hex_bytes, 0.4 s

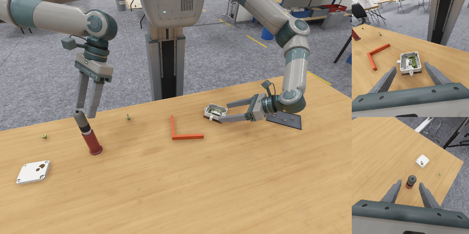R -292 388 445, -33 87 -37, -75 0 66, 62. L 228 546 609, -71 57 40, 49 0 87, 99. Base. Camera 589, 0 69 73, 100 0 0

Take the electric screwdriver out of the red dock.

7FF821A0780A8158068457F97FB904801819802523800800800
